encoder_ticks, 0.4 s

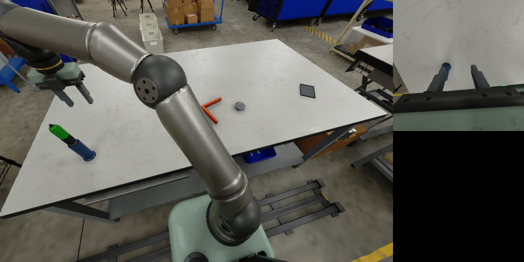R joints -28 37 34 54 -20 93 56, 472 421 215, 1 0 -100, -2 -100 0, 52. Torso joints 306. Base. Camera 4 131 550, 58 -15 -80, -25 -97 0
1733,2468,2432,2667,1822,3111,2682,52,306,0,0,2048

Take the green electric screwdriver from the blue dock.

1619,2505,2422,2566,1807,3170,2751,52,306,0,0,2048
